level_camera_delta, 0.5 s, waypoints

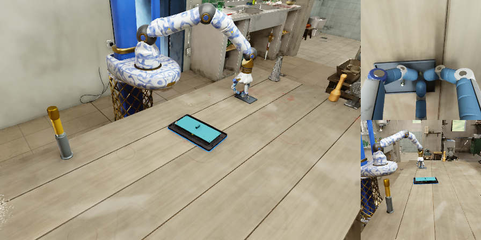R 393 663 1248, -1 100 0, -15 0 99, 13, tips 0 -15 133, 13 7 132, -12 8 133. Base. Camera 679, 2 57 82, 100 -4 0

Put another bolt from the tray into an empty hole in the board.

R500516500500500500501t500500500i500500500m500500500
